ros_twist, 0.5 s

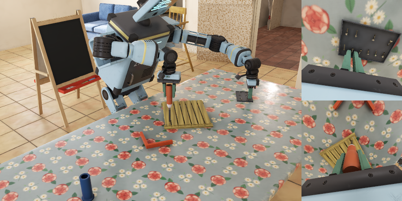R 483 -193 190, 0 1 -100, -87 -50 0, 34. L 631 386 23, 2 1 -100, -55 84 0, 8. Base. Camera 1414 -1212 810, -66 62 -43, 70 71 -4

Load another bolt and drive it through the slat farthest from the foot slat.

right_twist: {linear: {x: 0.001, y: -0.005, z: -0.008}, angular: {x: 0.00, y: 0.00, z: 0.00}}
right_gripper: {position: 0.000}
left_twist: {linear: {x: -0.001, y: -0.001, z: -0.013}, angular: {x: 0.00, y: 0.00, z: -0.03}}
left_gripper: {position: 0.009}
cmd_vel: {linear: {x: 0.000, y: 0.000}, angular: {z: 0.000}}
